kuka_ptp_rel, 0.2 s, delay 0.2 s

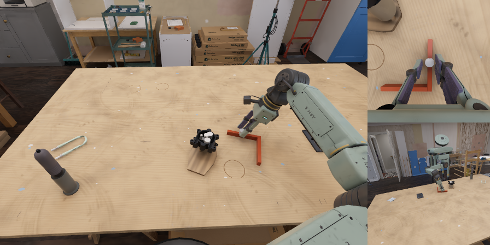R joints 77 88 -82 82 -75 89 -65, 730 -263 44, 11 33 -94, 95 -31 0, 29. Torso joints 580. Base. Camera 239 -3 554, 73 -3 -68, -4 -100 0

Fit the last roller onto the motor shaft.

PTP_REL {A1 -1.83, A2 2.60, A3 -2.10, A4 1.30, A5 -2.56, A6 1.05, A7 6.23}
